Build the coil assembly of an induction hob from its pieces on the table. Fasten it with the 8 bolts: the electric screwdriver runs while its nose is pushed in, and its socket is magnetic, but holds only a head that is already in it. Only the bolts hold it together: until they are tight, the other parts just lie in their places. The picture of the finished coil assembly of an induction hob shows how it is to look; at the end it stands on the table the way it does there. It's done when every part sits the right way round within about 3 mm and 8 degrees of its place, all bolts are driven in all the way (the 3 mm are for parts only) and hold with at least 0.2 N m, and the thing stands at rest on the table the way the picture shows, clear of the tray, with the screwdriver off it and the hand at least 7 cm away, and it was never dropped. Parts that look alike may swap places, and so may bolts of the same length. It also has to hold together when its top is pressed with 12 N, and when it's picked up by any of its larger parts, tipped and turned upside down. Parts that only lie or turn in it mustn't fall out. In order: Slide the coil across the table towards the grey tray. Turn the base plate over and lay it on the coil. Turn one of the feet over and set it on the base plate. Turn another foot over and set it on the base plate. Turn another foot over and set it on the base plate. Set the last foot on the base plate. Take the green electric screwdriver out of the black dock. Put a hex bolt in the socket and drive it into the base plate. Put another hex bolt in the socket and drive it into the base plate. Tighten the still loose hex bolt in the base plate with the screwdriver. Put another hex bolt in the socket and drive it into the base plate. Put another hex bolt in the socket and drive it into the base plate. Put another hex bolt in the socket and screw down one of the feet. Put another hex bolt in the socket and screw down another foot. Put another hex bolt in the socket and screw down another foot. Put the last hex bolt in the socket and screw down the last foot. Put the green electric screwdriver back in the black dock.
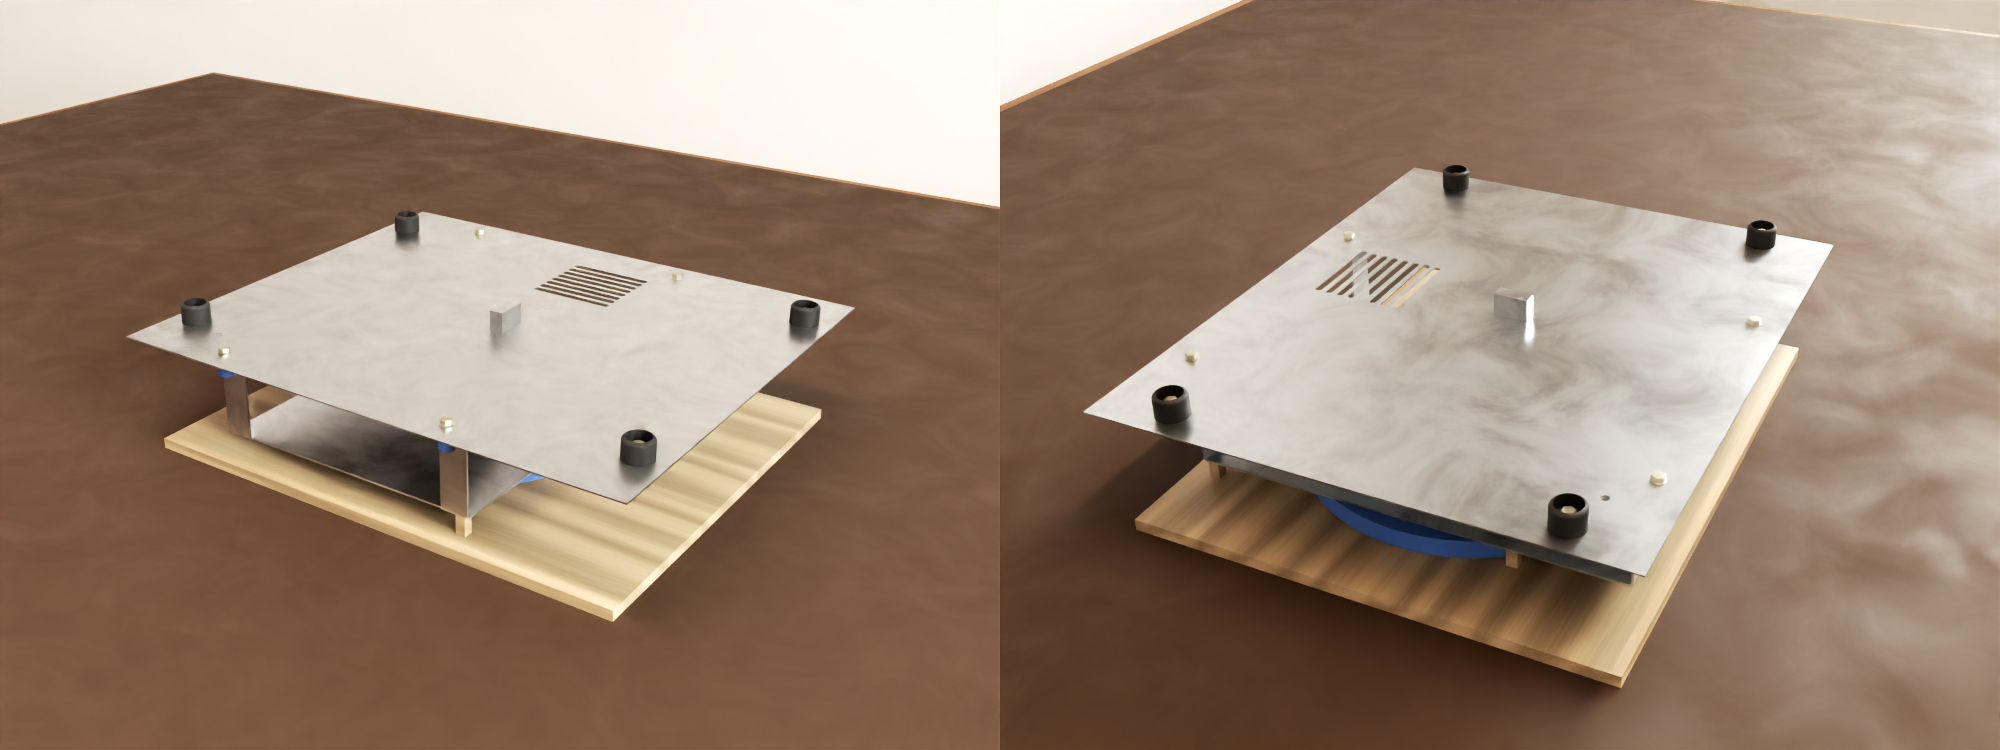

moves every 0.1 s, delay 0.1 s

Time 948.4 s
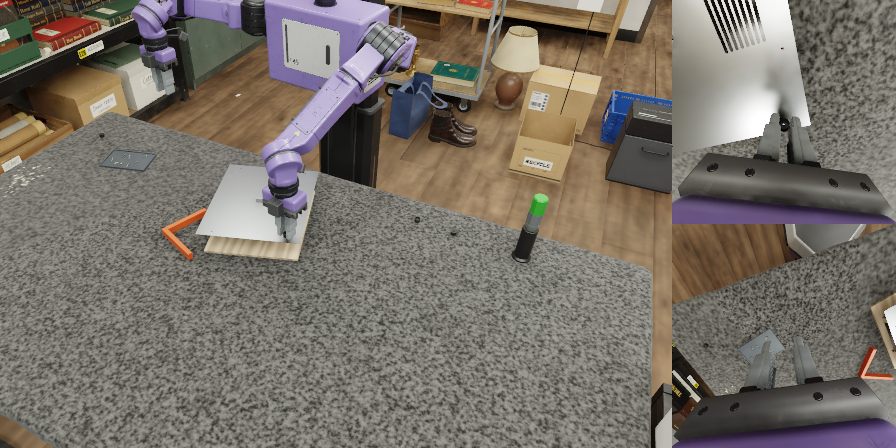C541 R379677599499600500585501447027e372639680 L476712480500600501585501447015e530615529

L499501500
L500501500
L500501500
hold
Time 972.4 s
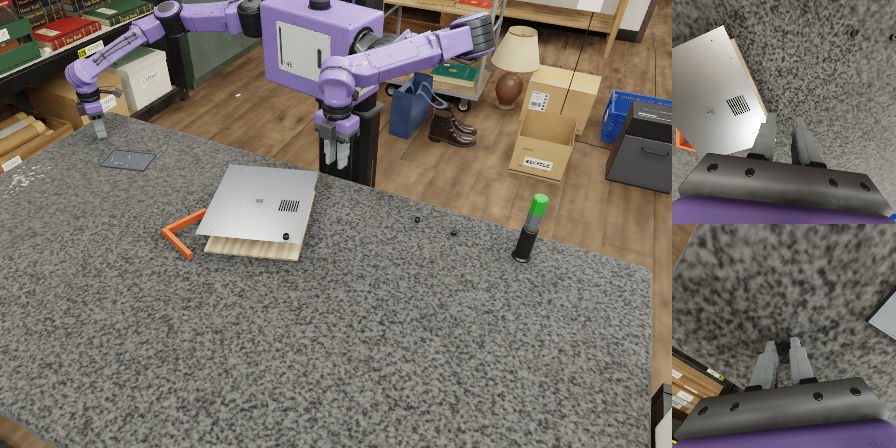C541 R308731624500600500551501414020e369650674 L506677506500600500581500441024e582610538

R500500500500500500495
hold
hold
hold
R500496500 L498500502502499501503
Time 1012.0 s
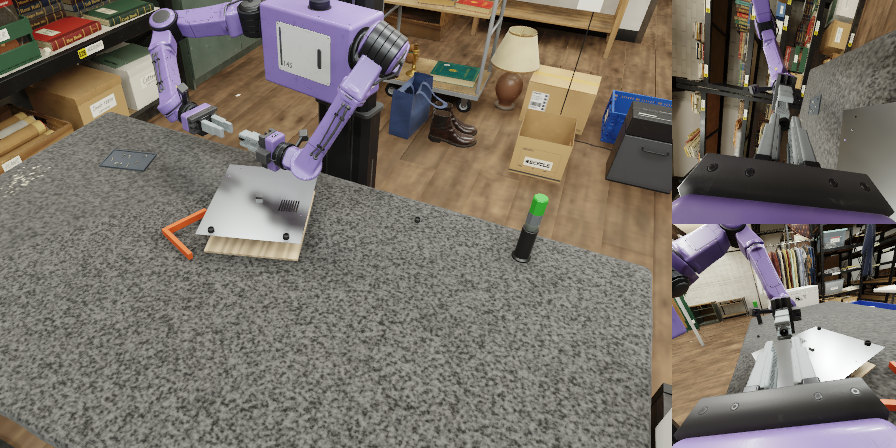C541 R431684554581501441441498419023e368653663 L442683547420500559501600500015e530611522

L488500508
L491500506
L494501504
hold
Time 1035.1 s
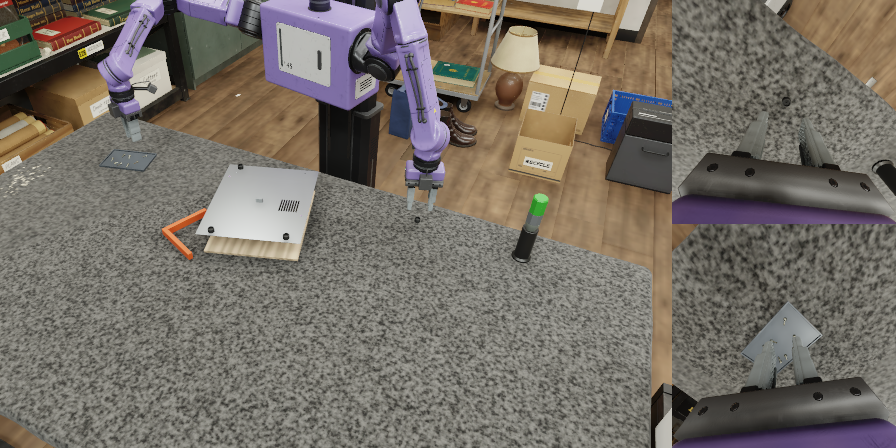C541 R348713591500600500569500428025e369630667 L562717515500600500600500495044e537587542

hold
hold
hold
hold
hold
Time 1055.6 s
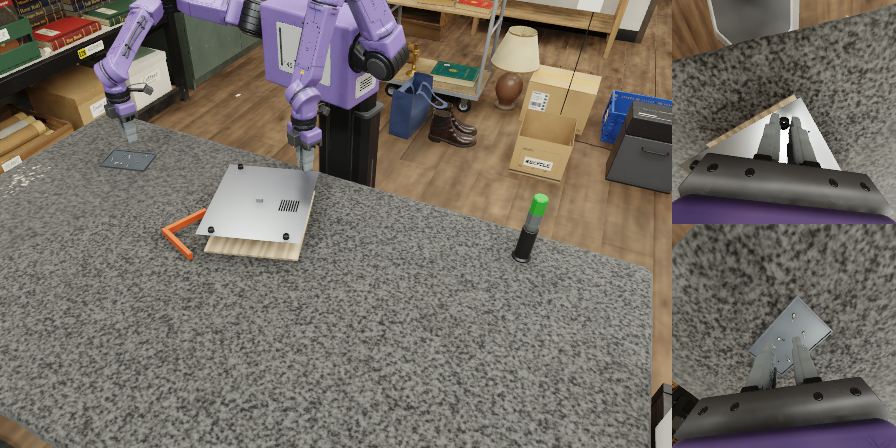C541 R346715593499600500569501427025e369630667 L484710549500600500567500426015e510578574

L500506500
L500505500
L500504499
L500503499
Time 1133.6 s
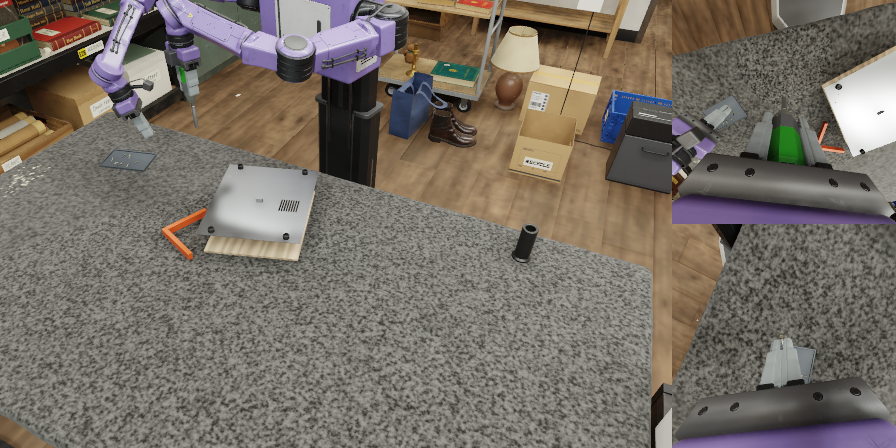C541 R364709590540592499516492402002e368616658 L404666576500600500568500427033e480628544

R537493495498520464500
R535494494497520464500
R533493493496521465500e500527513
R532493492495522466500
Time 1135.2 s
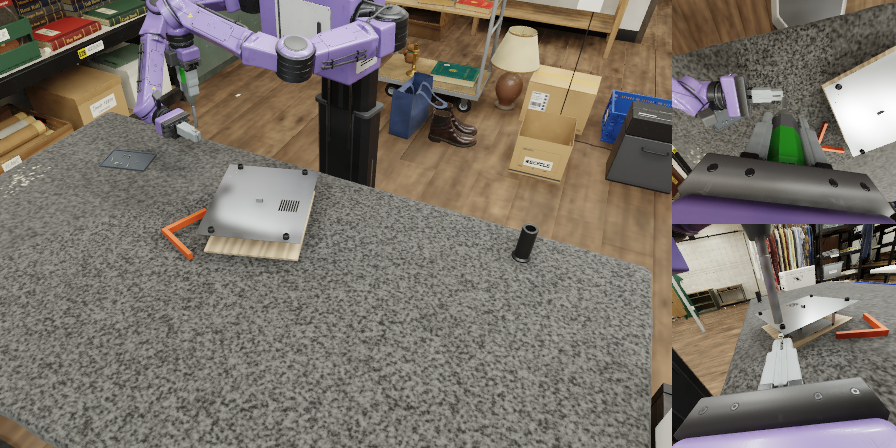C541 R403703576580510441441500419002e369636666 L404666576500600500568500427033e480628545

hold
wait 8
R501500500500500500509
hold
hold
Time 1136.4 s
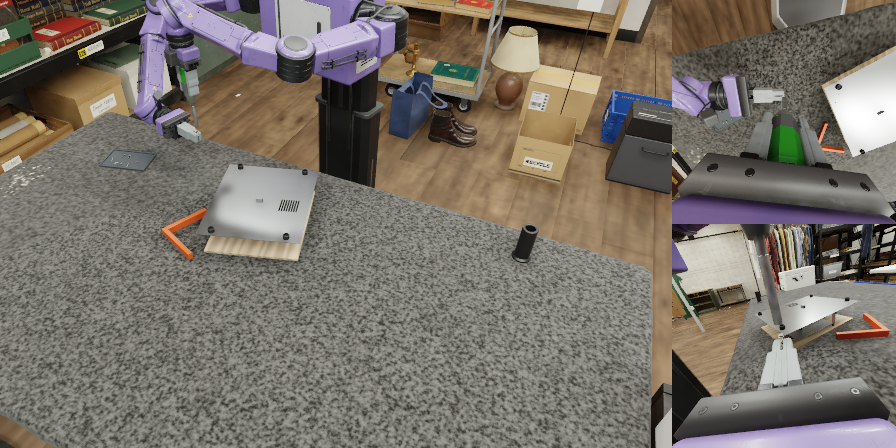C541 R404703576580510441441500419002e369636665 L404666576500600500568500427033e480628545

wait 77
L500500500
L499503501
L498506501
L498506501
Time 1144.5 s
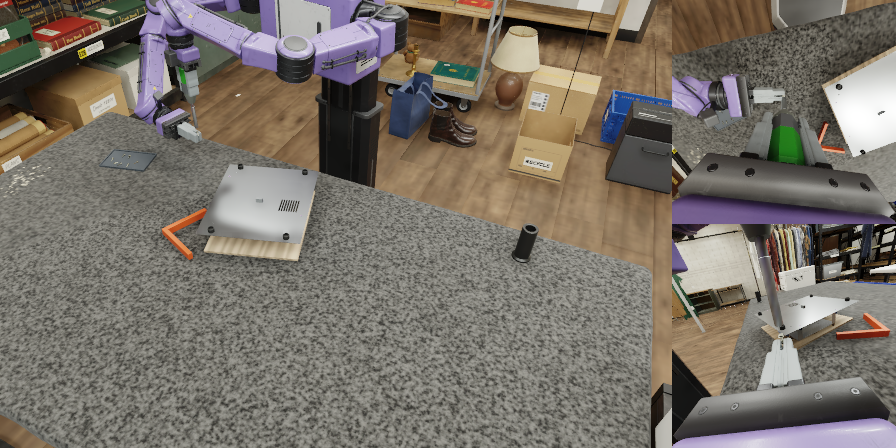C541 R404703576580510441441500419002e369636665 L404667576500600500568500427033e480628545

R500499500 L499505501500499500500
L500503501
L501502500
L501501500
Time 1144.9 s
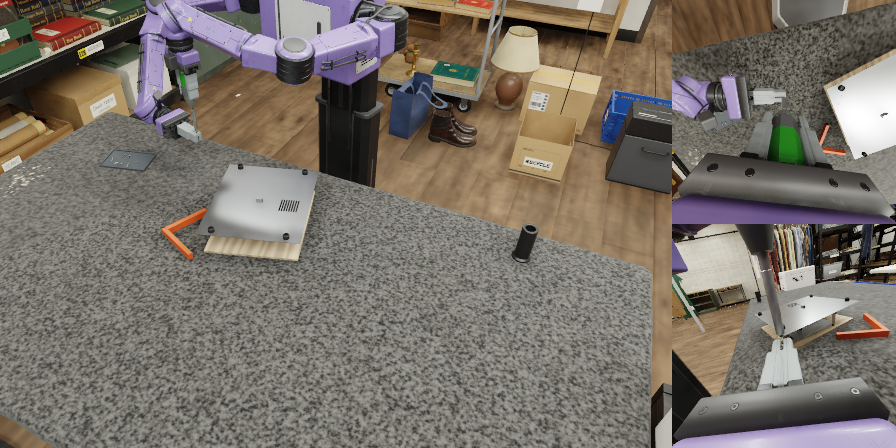C541 R404702576580510441441500419002e369636665 L403669576500600500569500427033e479629545

L501502500
L500502500
L500503500
R501499500499500500509 L500503500
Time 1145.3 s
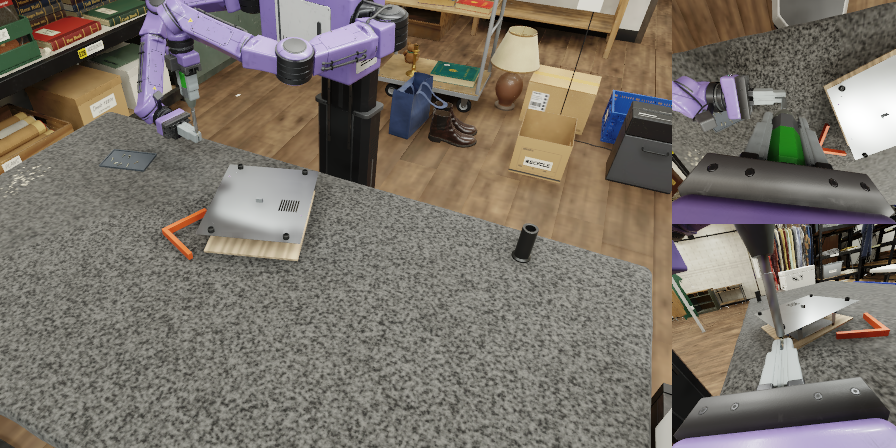C541 R404703576580510441441500419003e369636665 L403670576500600500569500427033e480630545

L500503500
L500503500
R500499500 L501503500
L501503500
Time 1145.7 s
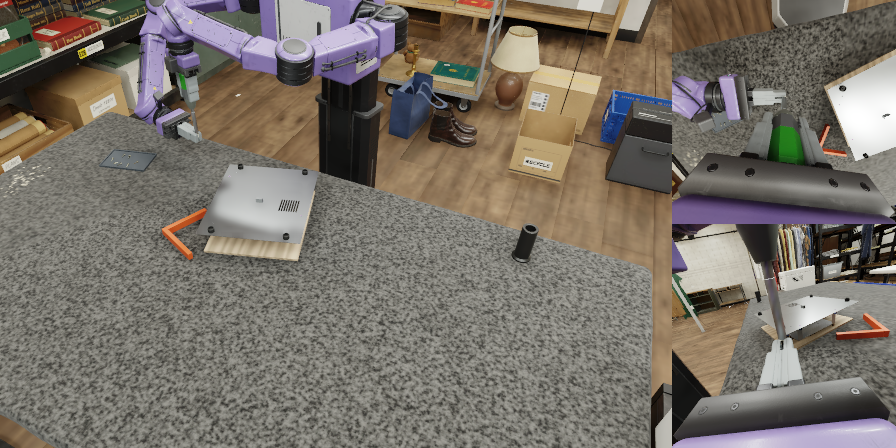C541 R404703576580510441441499419003e369636665 L403671576500600500569500427033e480630545

L501503500
L501503500
L501504500
L501504499
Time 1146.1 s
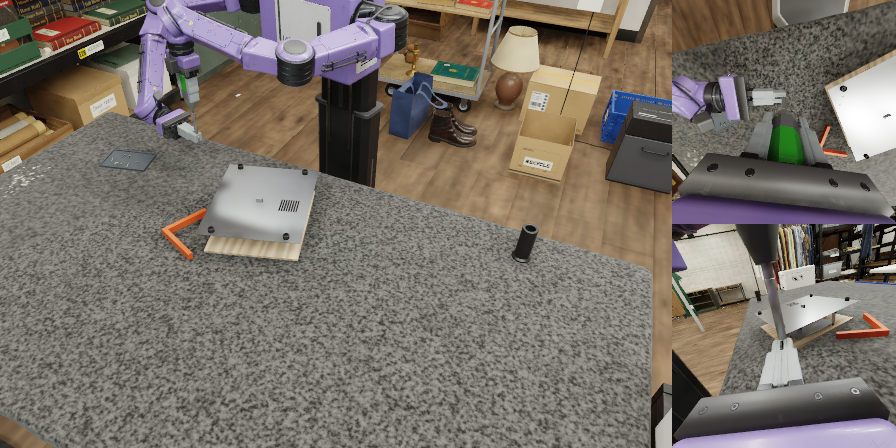C541 R404703576580510441441499419003e369636665 L403671576500600500569500427033e480631545

L502504498
L503503498e502506499
hold
L503502500
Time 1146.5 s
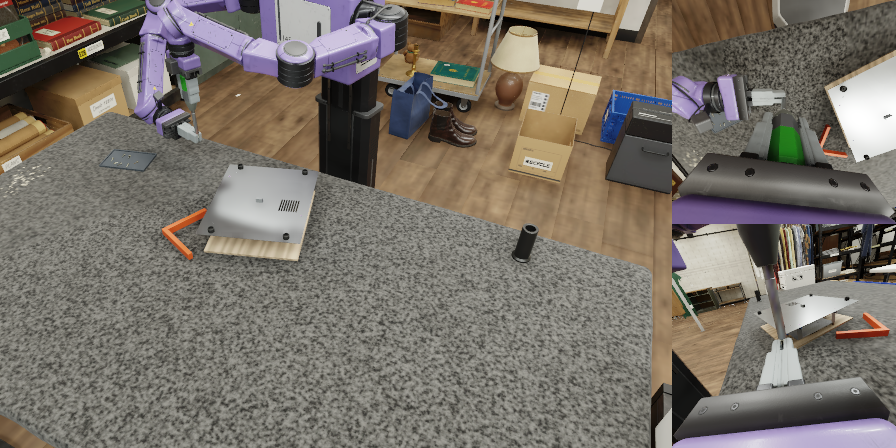C541 R404703576580511441441499419003e369636665 L403672576500600500569501427033e480631545

L502502501
L501502502
hold
L500502501
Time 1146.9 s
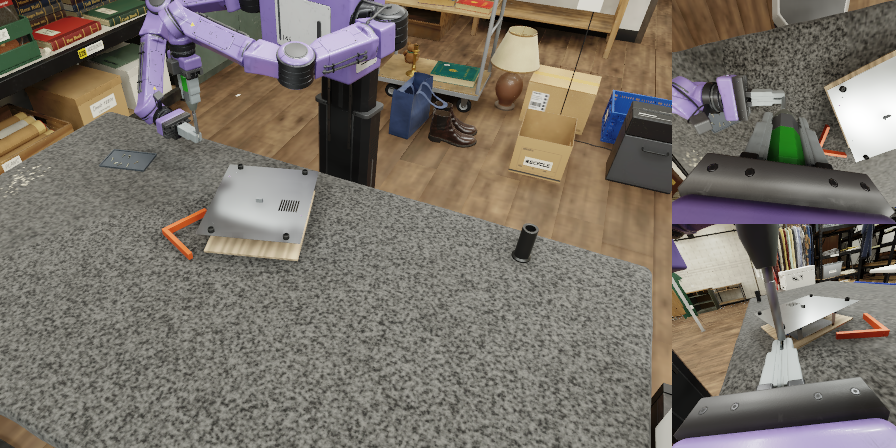C541 R404703576580510441441499419003e369636665 L404672576499600500569500428033e480632544

L500501500
L500499500
hold
L500499500
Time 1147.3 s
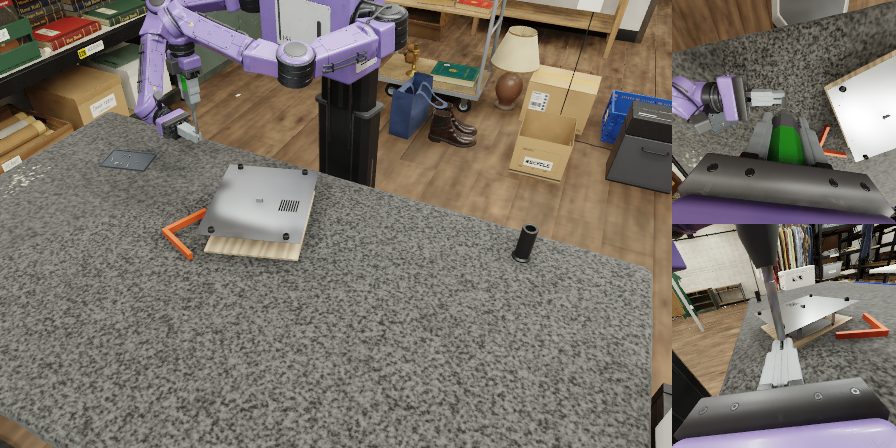C541 R404703576580510441441499419003e369636665 L403672576500600500569500428033e480632545

hold
hold
hold
hold
hold
R501499500500500500500
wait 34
R500499500500500500514
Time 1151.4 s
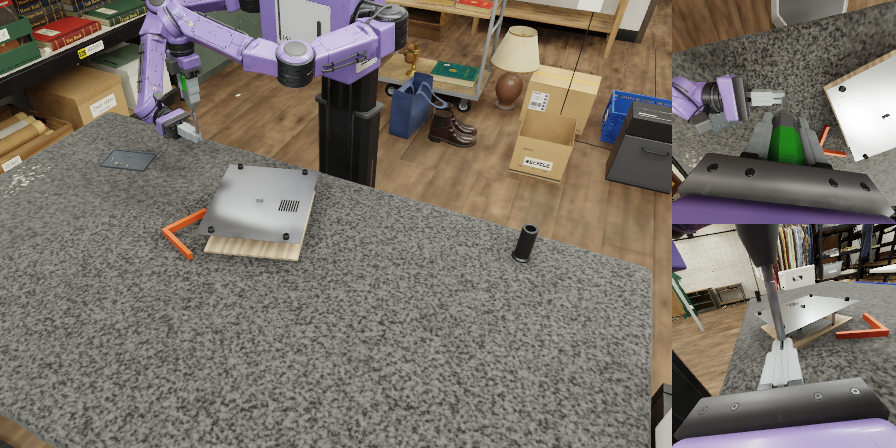C541 R404703576580510441441499419003e369636665 L403672576500600500569500427033e480631545

R501499500500500500509
R500499500
hold
hold
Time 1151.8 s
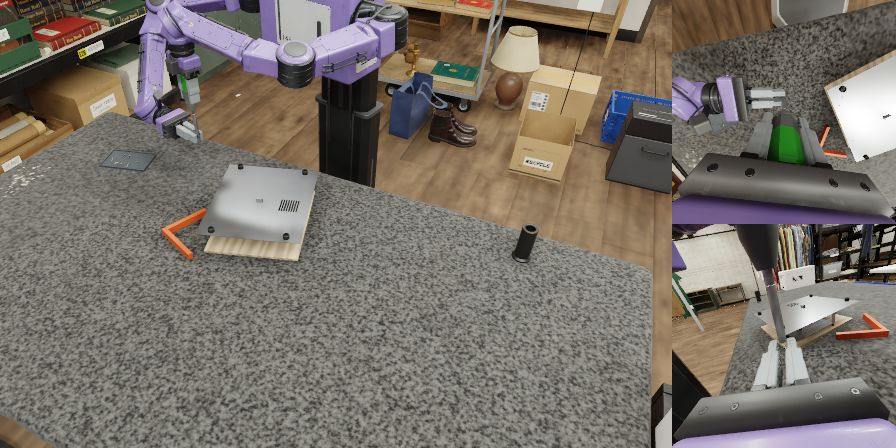C541 R404702576580510441441499419012e369636665 L403672576500600500569500427033e480632545

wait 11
L501498500
L501496500
R499499502 L501493500
R495499504 L501488500
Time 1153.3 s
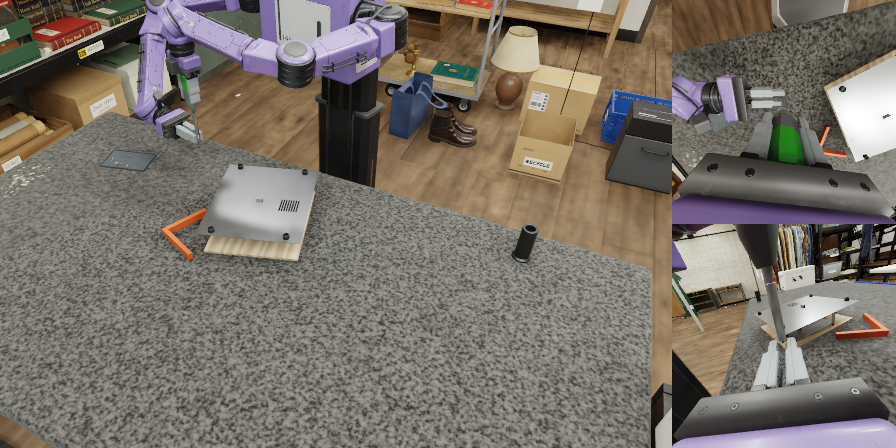C541 R404703576580510441441499419012e369636665 L404671576500600500569500427033e480632545

R489499508 L506487495
R483500512 L515488488e512497484
R479500515 L527493477
R478500517 L537496468e533505464
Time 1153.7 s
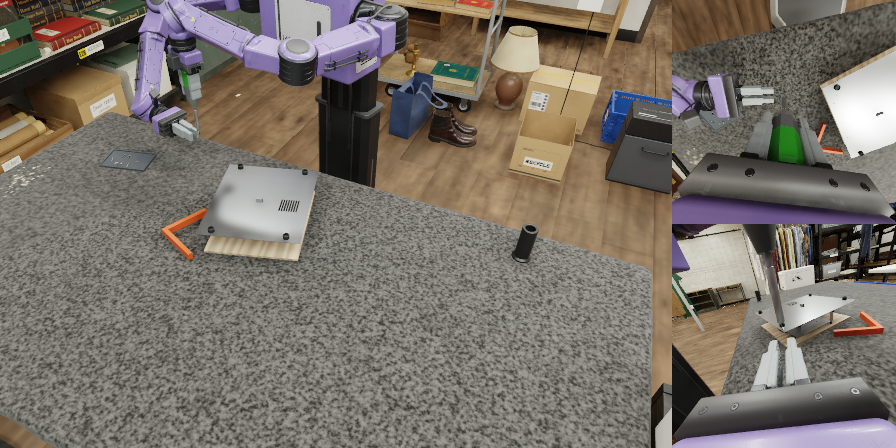C541 R399703579580510441441499419012e369635667 L406668574500600500569500427033e481629542

R479499514497497504500 L544498461
R483500510494492510500 L547498458e545504463
R483499504489487517500e498493488 L547497456
R482500502486483523500 L547498455
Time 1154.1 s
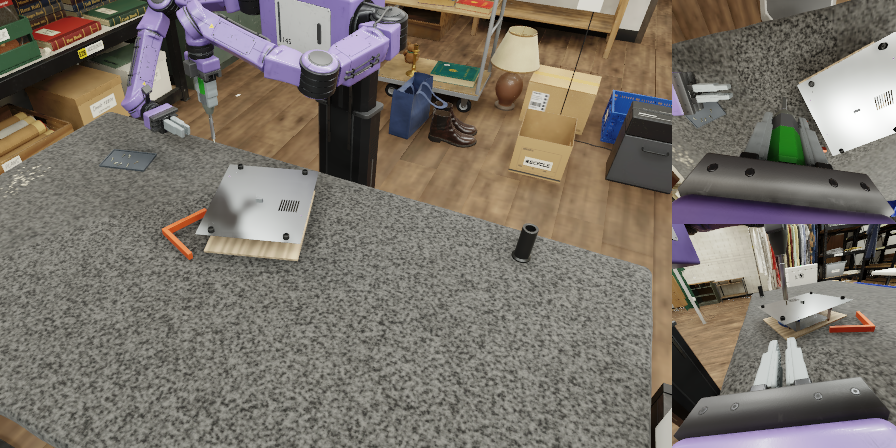C541 R392702584582514445445492417012e369635669 L421667560499600500569501427033e494631529

R480502502484481527500 L548501454
R479501502483480529500 L549500454e554503477
R478502503483479529500e499490489 L549502455
R476501502483478529500 L549504456
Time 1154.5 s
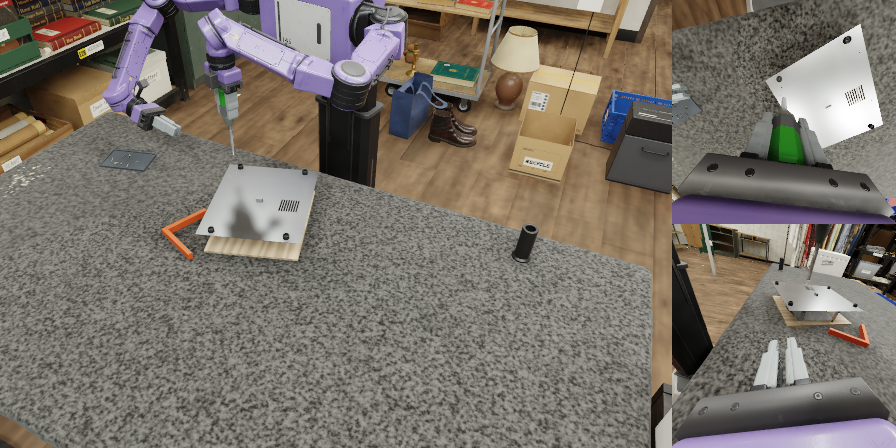C541 R385703584586532459473462412012e368632665 L437667544499600500569501427033e512632519

R475503502484477529500 L547506455e554508490
R474502501485476529500 L547506454
R474503501485476529500 L548507453e553509497
R473504501486475528500 L550508453
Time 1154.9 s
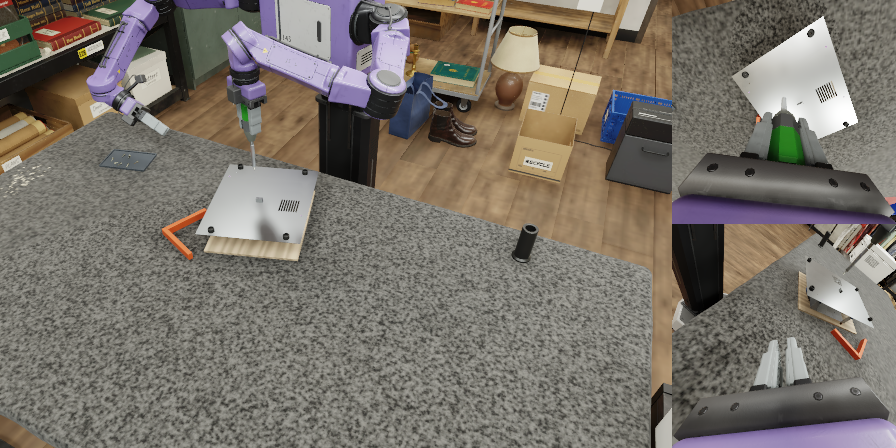C541 R377704585581552473508444418012e368629660 L451669531499600500569501427033e532635515

R473504502487474528500 L550508454e551509504
R472504502487474528500 L548507454
R471506502488474528500 L545508458
R471508502489473528500 L540508463e536504509
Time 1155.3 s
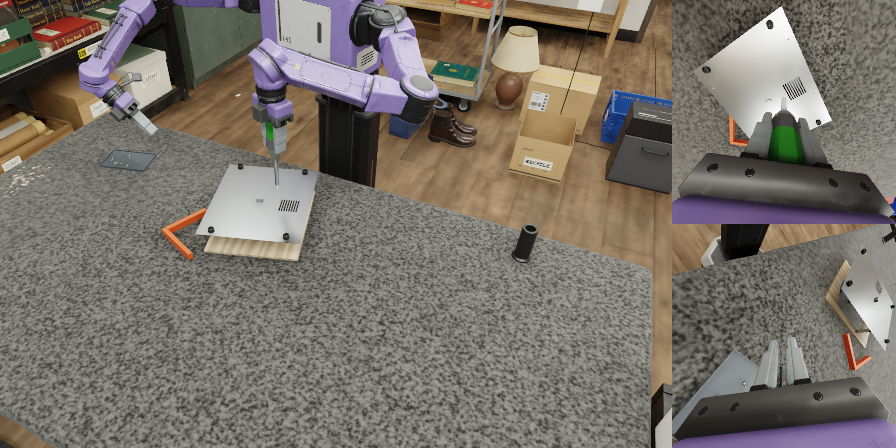C541 R367705586563576487556443440012e367625658 L470672512499600500569501427033e550638516

R469509501491472528500 L532506472
R469511501492471527500e500496498 L523505480
R468513500494471527500 L515504487
R468514501495472528500 L509503493
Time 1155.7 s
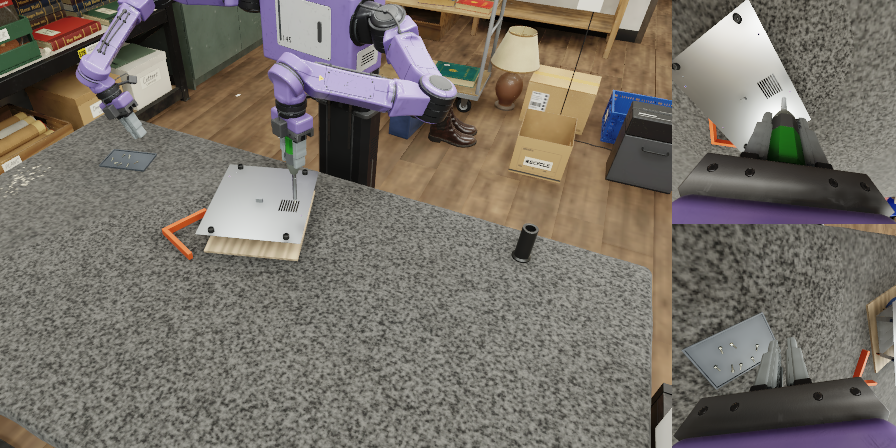C541 R356709586538592495588462471012e367622657 L481675502499600500569501427033e561639518

R469514500495473527500 L504503497
R471515500496474526500 L502503499
R477518500497479520500 L501504500
R484523501498487513500e500509499 L500504500
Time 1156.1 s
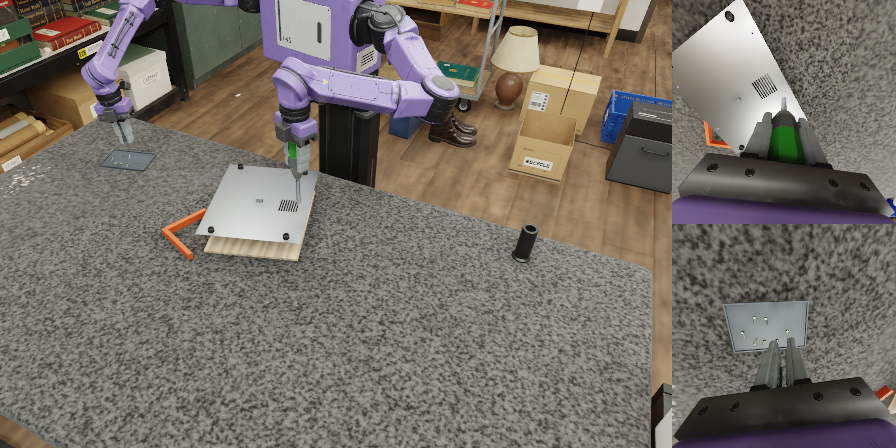C541 R345714586508600498600492504012e368622657 L482676501499600500569500427033e563640519

R492524501499494506500 L500504501
R497521501499498503500 L499504501
R500513500
R501509501
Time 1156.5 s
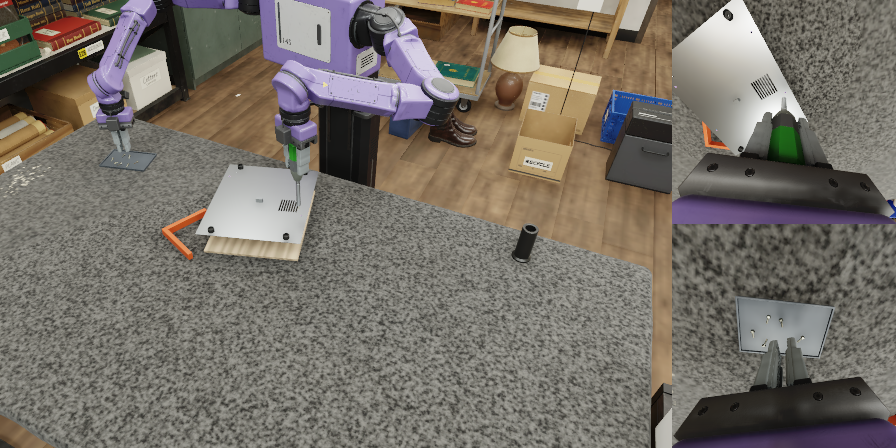C541 R342721586500600496599501513012e368624656 L482678501500600500569500427033e563641519

R501506501
hold
hold
hold
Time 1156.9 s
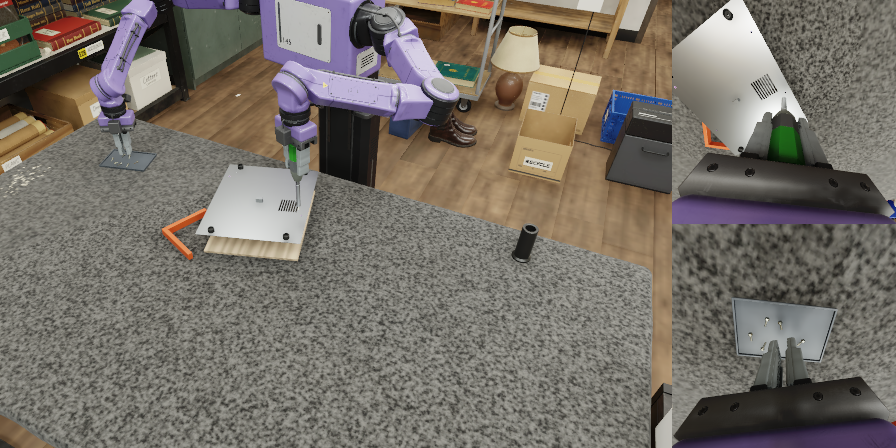C541 R342723586499600496599501513012e368625655 L482678501499600500569500427033e563641519

hold
hold
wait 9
L501502501
L502506502
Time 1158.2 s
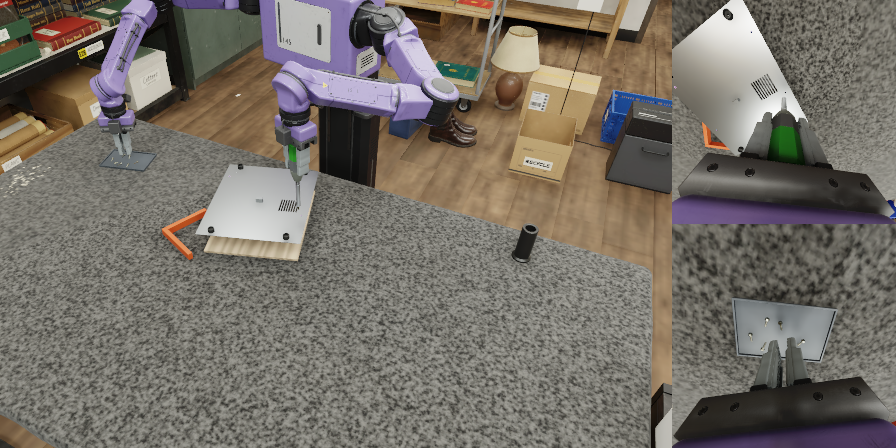C541 R342723586500600496599501513012e368625656 L482678501499600500569500427033e563641519

L502509502
L503510502
L502508502
L501507502
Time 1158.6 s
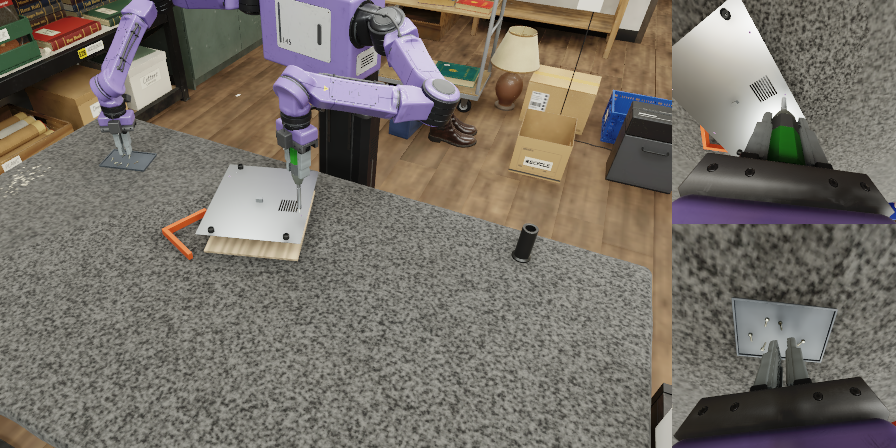C541 R342723586500600496599501513012e368625656 L483681501499600500569500428033e564642520

L500505501
L500503501
L500502501
hold
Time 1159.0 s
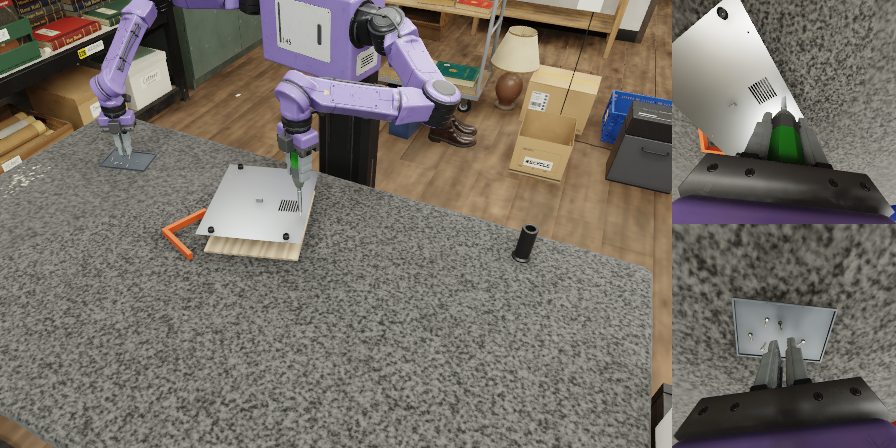C541 R342723586500600496599501513012e368625656 L483684502499600500569500427033e564643520

hold
L501501500
hold
hold
hold
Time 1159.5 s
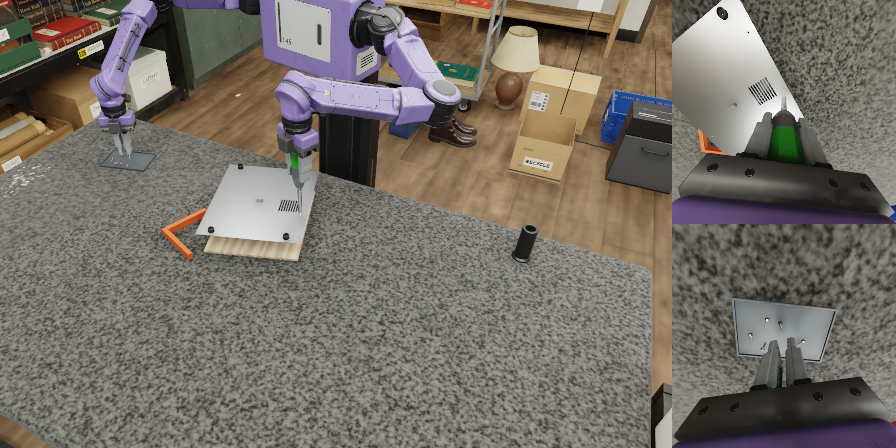C541 R342723587500600496599501513012e368625656 L483684502499600500569501427033e564643520

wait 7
L501499500
L502498499
hold
L502498499
hold
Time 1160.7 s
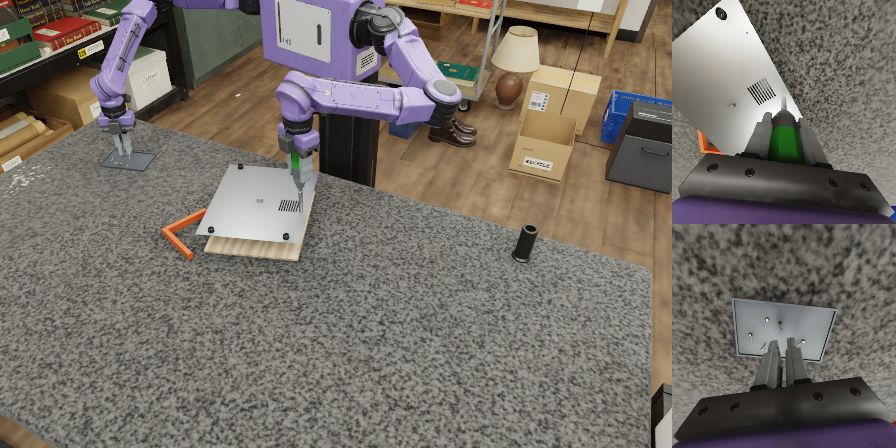C541 R342723586500600496599501513012e368625656 L484684502500600500569500427033e565643520

L500499500
L500500500
L500501500
L501501500
L501502501
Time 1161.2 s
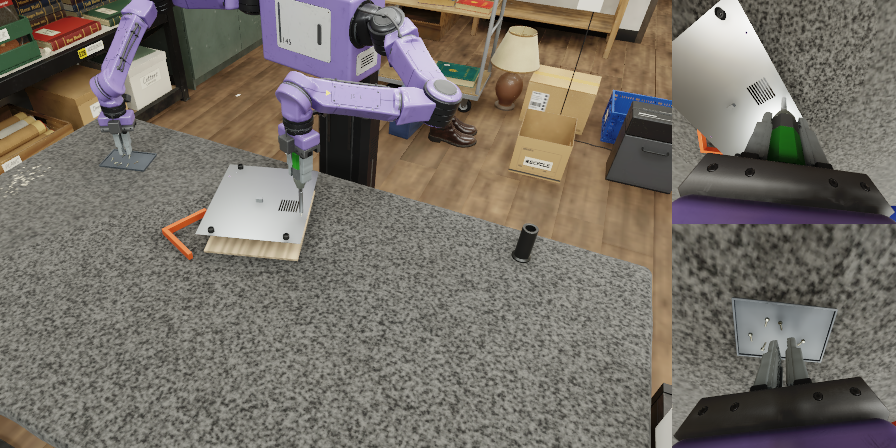C541 R342723586500600496599501513012e368625656 L484684501500600500569500427033e565643520

L501502501
L500502502
L499501501
L498500501501500499500
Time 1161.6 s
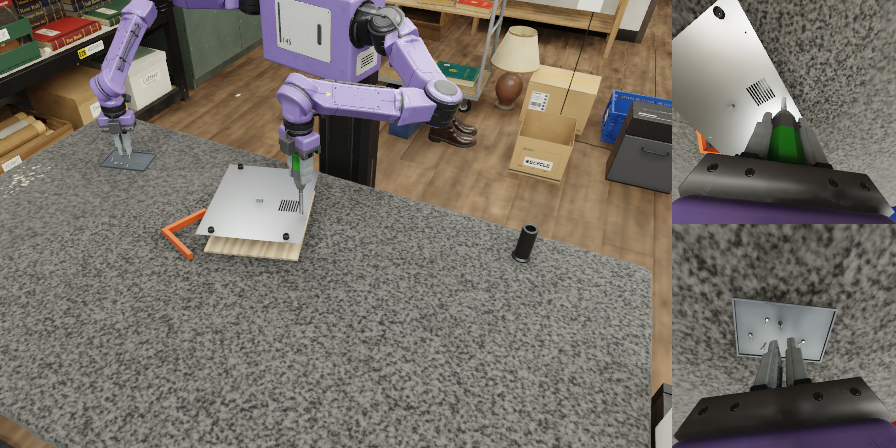C541 R342723586500600496599501513012e368625656 L484685502499600500569501427033e565643521

L499499500
L499499499
L500499499
L501499499e501504501
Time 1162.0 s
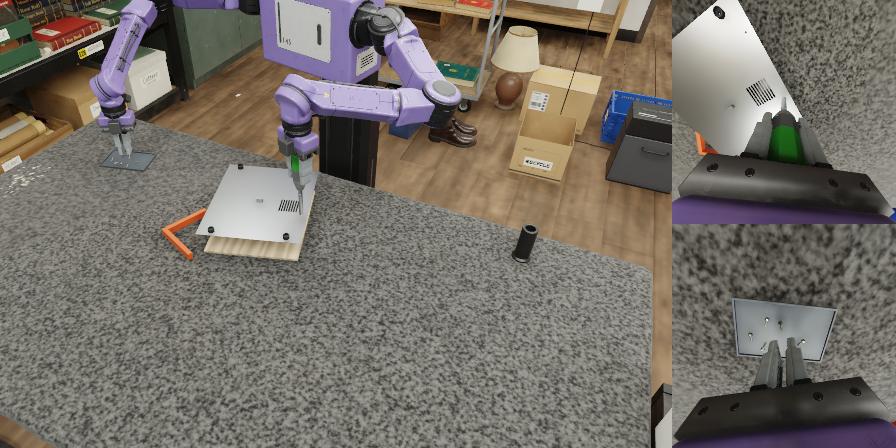C541 R342723586500600496599501513012e368625656 L483685502500600501569500427033e564643520

L502498500
L502499501
L501498502
hold
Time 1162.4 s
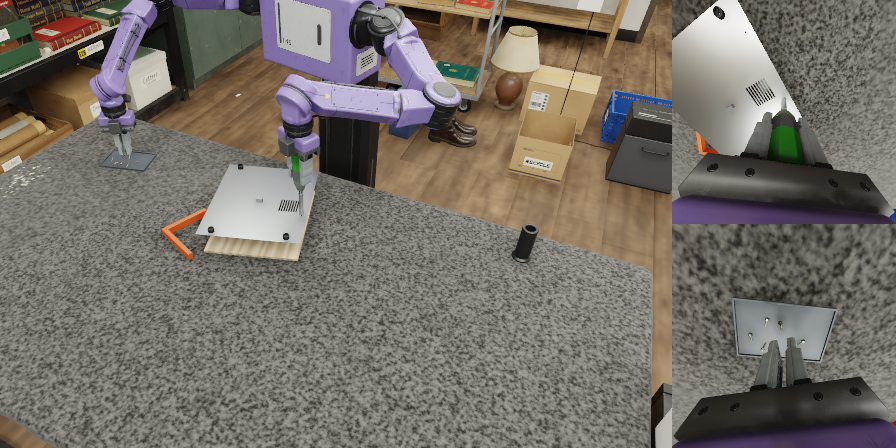C541 R342723586500600496599501513012e368626656 L484685501500600501569501427033e565644521

L499498502
hold
L499499500
hold
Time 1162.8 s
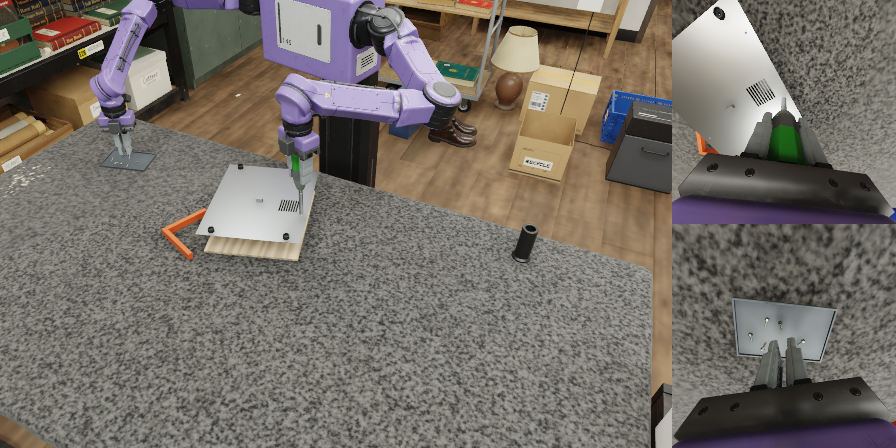C541 R342723586500600496599501513012e368625656 L484685502500600500569500427033e564644520

L500500500
hold
L500500501
L500500501
